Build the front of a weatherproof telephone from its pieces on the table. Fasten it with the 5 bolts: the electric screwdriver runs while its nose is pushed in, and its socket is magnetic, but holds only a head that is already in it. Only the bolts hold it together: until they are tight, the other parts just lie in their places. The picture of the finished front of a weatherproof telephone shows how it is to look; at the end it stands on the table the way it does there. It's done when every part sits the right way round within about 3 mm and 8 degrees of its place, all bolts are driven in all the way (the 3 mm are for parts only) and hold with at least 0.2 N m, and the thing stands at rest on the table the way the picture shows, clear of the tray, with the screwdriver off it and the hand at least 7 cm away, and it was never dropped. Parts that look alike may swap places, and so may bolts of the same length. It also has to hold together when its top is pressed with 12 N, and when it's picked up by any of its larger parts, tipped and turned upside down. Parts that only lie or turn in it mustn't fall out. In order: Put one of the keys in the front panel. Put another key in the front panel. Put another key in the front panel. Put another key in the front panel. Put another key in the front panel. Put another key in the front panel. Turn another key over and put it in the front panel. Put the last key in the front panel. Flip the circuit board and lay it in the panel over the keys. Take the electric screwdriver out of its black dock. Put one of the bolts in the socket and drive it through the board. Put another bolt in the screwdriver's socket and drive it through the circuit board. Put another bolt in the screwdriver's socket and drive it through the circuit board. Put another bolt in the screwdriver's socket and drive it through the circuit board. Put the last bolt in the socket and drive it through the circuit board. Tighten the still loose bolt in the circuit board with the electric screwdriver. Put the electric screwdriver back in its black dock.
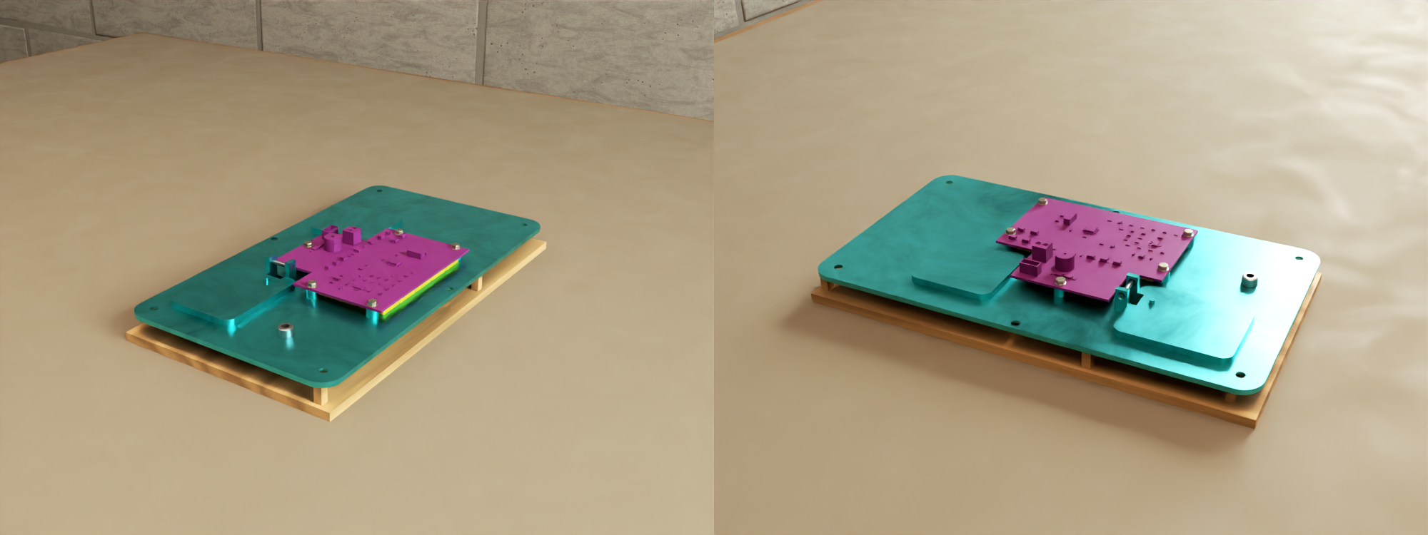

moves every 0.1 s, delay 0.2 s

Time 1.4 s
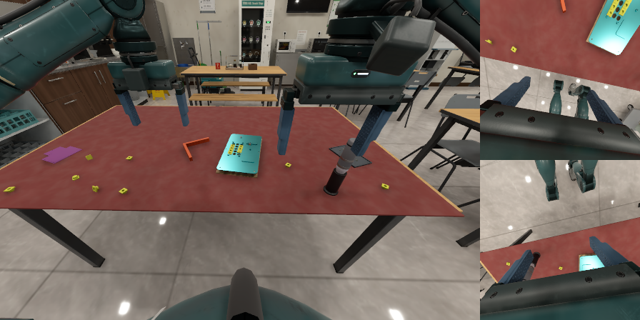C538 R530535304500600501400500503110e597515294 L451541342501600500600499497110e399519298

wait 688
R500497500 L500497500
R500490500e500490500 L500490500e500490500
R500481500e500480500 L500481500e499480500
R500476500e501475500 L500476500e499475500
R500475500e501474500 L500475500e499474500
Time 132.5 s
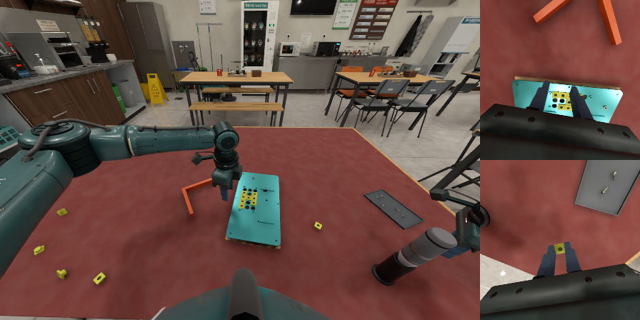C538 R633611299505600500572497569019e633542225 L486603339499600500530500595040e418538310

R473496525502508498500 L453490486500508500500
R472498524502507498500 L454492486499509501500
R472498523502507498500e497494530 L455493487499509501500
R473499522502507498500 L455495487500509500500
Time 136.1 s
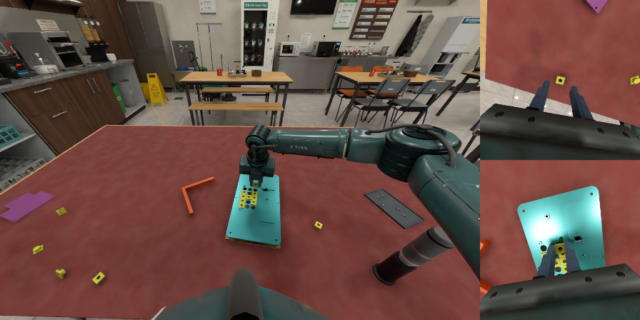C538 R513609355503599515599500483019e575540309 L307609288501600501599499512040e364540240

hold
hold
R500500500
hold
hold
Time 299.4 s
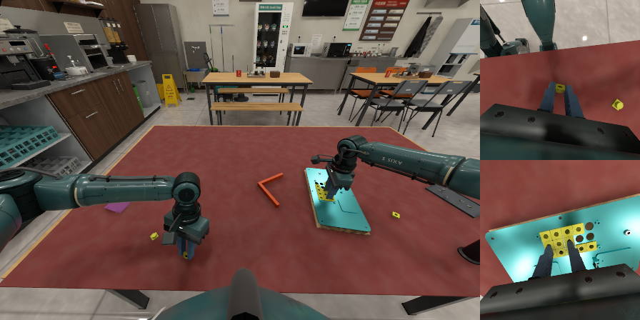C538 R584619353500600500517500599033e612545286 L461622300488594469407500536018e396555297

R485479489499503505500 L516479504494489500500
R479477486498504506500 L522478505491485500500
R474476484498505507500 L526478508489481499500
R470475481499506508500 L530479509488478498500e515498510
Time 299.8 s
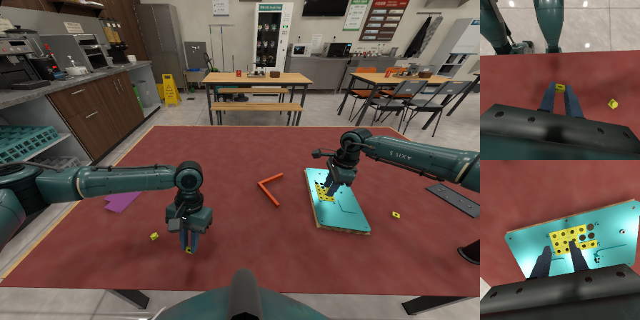C538 R580611350496600500520501598035e615543284 L465614301492592462403502526018e398553299

R468475478499506510500e508492491 L533480509487477499500
R467475478498506510500 L535480510486476499500
R467474478498507510500 L536482511486476498500
R467476478498506510500 L536484511486476498500
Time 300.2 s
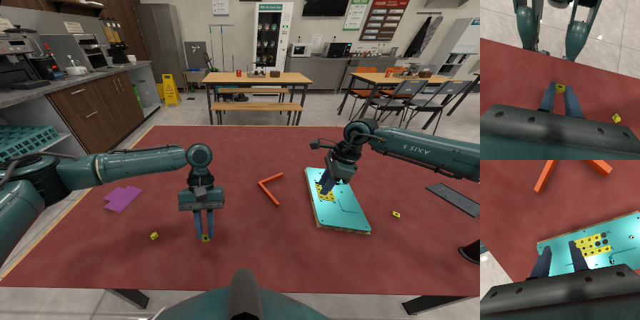C538 R565599341481598499529506596035e618539279 L480604305510582443401505488018e407552305

R466475479498506510500 L537483512487476499500
R466475479498507510500 L536483513487476499500
R467475480498506510500 L536484515487476498500
R467476481498506509500 L536484516487476498500e510503504
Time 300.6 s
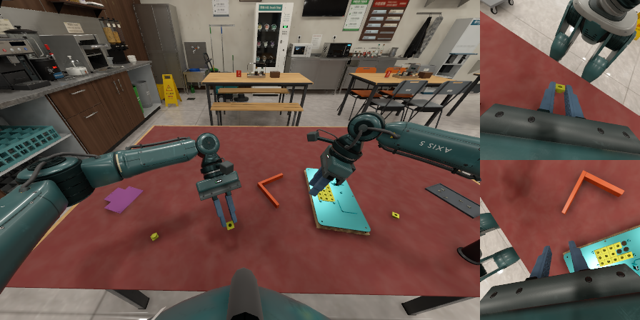C538 R552589333469595500536512592035e620538277 L494597310532570436410501457018e412555306

R470480484498505508500e499494501 L536484515487476499500
R473485486499504507500 L534484514487477499500
R478492489499503506500 L530485513489480499500
R484498492499502504500 L524488511490483499500
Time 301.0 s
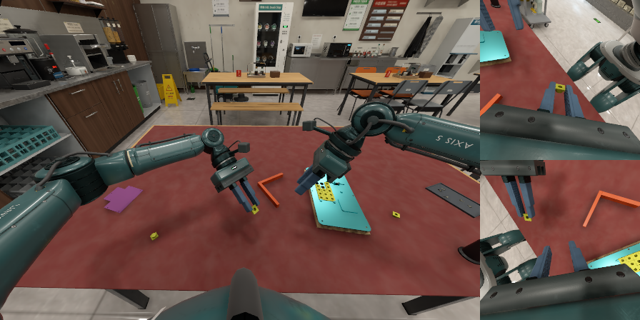C538 R537579324456590501542520588035e620535277 L510589317556556439432490428018e417556308

R490502496 L517492508493487499500
R494504499 L511495505496491499500
R497503500 L506497503498496499500
hold
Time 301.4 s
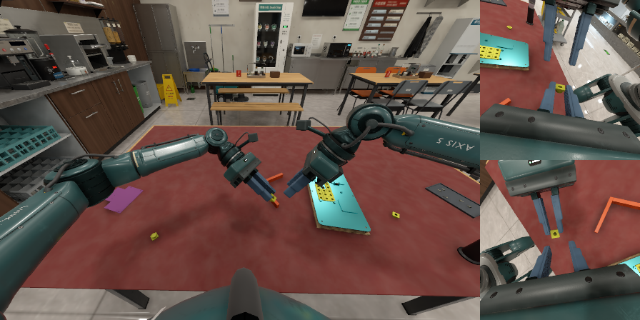C538 R530577321451587502544523587035e619535278 L521584322572547448452478415018e419558308

L500500500500500500500
hold
hold
hold
hold
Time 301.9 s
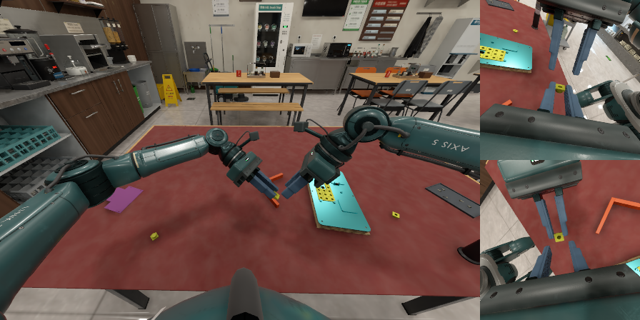C538 R529578321451587502544523587035e619536278 L523583322574545450455477413018e419558308

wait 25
R500500500500501500494
R499502500
R497505500500500501500
R494508500
R492511501
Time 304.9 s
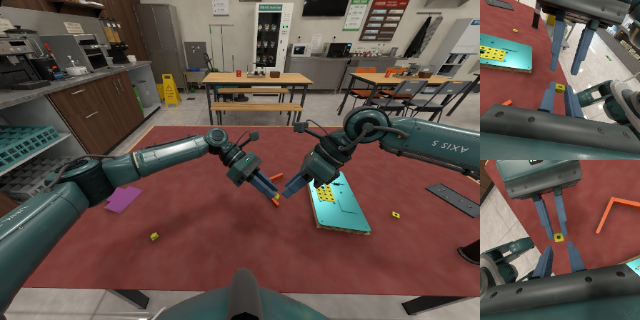C538 R528579321450587502544524586029e619536279 L523583322574545450455477413018e419558308

R492512501499501500500
R494510500
R496507500
R498504500
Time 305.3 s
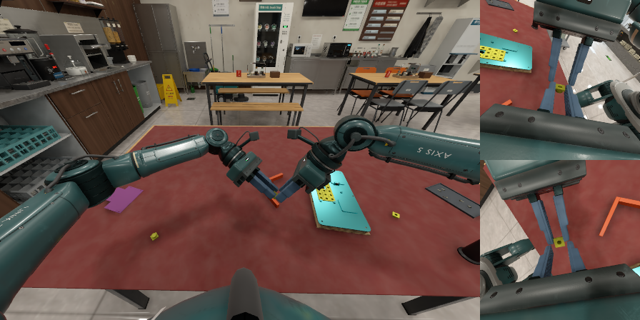C538 R525583321450587501545525586029e617538280 L523583322574545450455477414018e419558308

R499502500
hold
hold
R500500500500500500493
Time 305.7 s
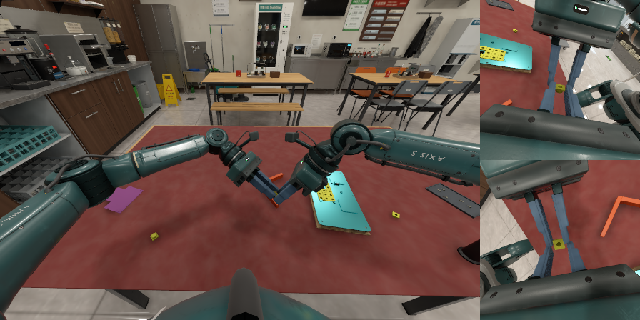C538 R524585321450587501545525586029e617538281 L523583322574545450455477414018e419558308

hold
R500500500500500500493
R500500500500500500493
hold
R500500500500500500493
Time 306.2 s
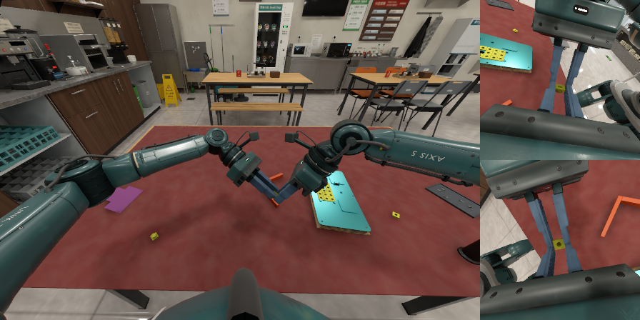C538 R524585321450587501545525586019e617538281 L523583322574545450455477414018e419558308

hold
R500500500500500500493
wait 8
L500500500500500500514
L500500500500500500511
hold
hold
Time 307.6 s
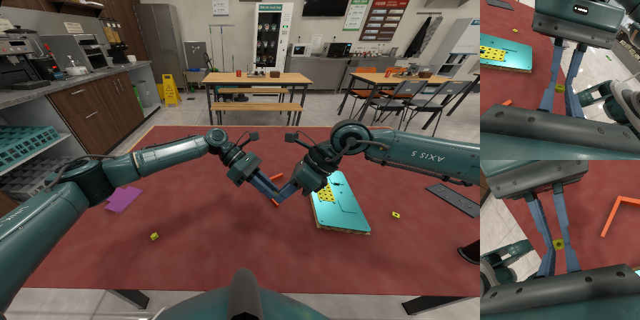C538 R524585321450587501545525586019e617538281 L523583322574545450455477414029e419558308

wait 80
R500498500 L499499500
R502496500 L498498501500500500510
R504493500 L495498502
R507491500 L491498503501501500500
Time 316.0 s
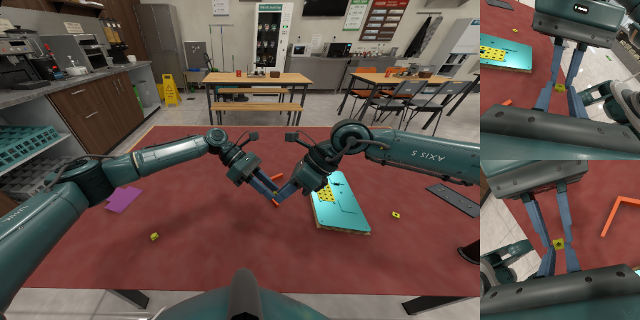C538 R524584321450587501545525586019e617538281 L523583322574545450455477414030e419558308

R511491503500502500500 L484499503503504501500
R514493508499505499500 L478500503506506502500e490491499
R518498513498509497500 L470504499510510502500
R521504517498512496500e503495495 L462510495513515503500
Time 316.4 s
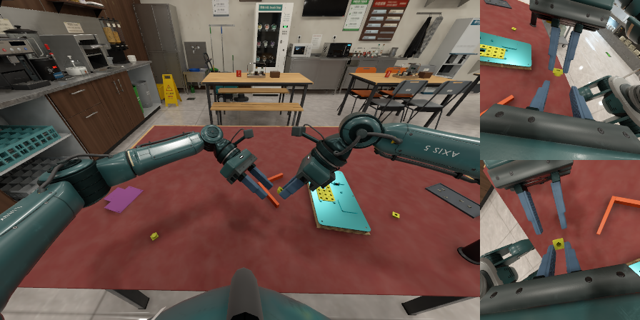C538 R528581322450587503547524585019e618537279 L517582324571548449452480415039e417557308

R525511522498516495500 L456514494515518504500
R527518526497519494500 L453517493517520505500e482491493
R528521528497520493500 L452519493518521505500
R529522529497520493500 L450519493518522505500
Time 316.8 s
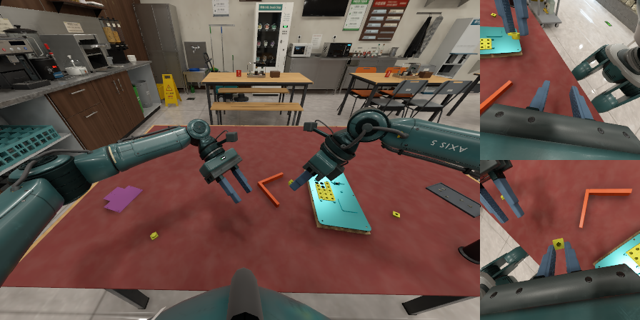C538 R540585332458590510568524569019e620536277 L497588321554564446431496427039e408553305

R528521528497520494500 L450519494518522505500e477491488
R529520526497520493500 L451517496519522504500
R529520526497521493500 L452517496519521504500
R530520527497521493500 L451519496518521505500
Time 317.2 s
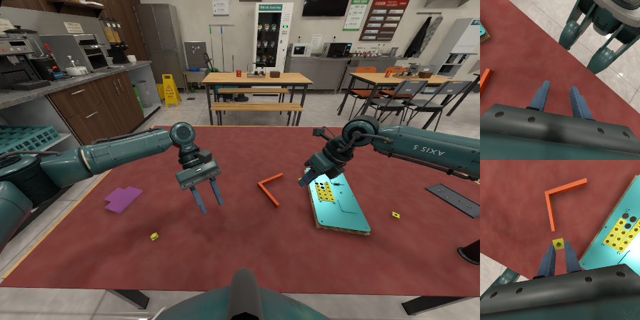C538 R551593343470594516586520547019e619537278 L478596319534580451413507451039e400550301

R530520527497520494500 L451518496518521505500e473494478
R529521527497520494500 L450516497518521505500
R529521526497520493500e487503515 L451515497518521505500
R527519524497518493500 L454516496518521505500
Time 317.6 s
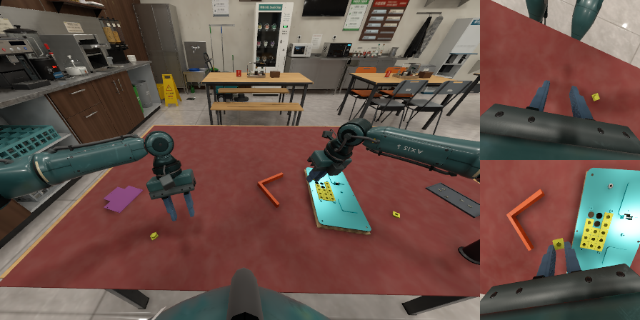C538 R565601355485597518598512516019e616538282 L456602317515594469402510484039e388547292

R524519521498516495500 L460517496516518504500
R519519516499513496500 L467517497513515503500
R513516511499509497500 L476515498509511503500
R508514506499505498500 L484513498506507502500
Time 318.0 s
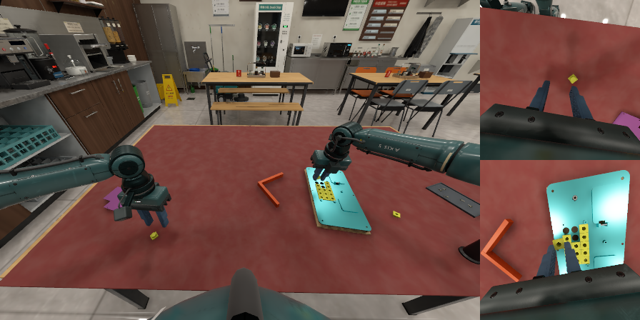C538 R578611365499599515599503487019e609541290 L435611316502600494402503518039e374546274

R503511503500502499500 L492510499504504501500
R501507501 L497508499
R500503500
R500501500500500500500 L500502500
